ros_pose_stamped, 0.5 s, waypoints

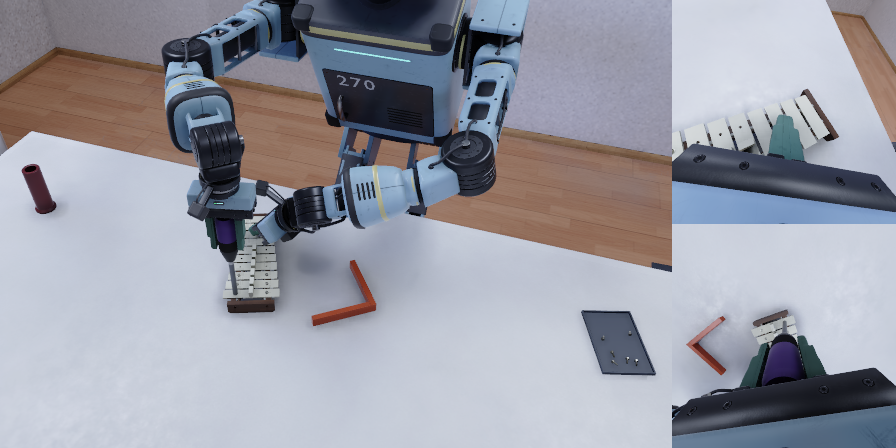R 649 -124 175, 5 0 -100, 26 -96 1, 38. L 474 -160 45, -19 -73 -66, -97 25 0, 0. Base. Camera 1372 341 965, -70 -25 -67, -33 94 0
right_pose: {position: {x: 0.6491, y: -0.1241, z: 0.1754}, orientation: {x: 0.991, y: 0.133, z: 0.025, w: 0.002}}
right_gripper: {position: 0.0376}
left_pose: {position: {x: 0.4744, y: -0.1604, z: 0.0451}, orientation: {x: 0.557, y: -0.721, z: 0.254, w: 0.326}}
left_gripper: {position: 0.0000}
base: {forward: 0.0000, left: 0.0000, turn_left: 0.000}

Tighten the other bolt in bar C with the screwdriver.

right_pose: {position: {x: 0.6404, y: -0.1023, z: 0.1975}, orientation: {x: 0.991, y: 0.133, z: 0.023, w: 0.001}}
right_gripper: {position: 0.0015}
left_pose: {position: {x: 0.4741, y: -0.1595, z: 0.0382}, orientation: {x: 0.559, y: -0.722, z: 0.249, w: 0.323}}
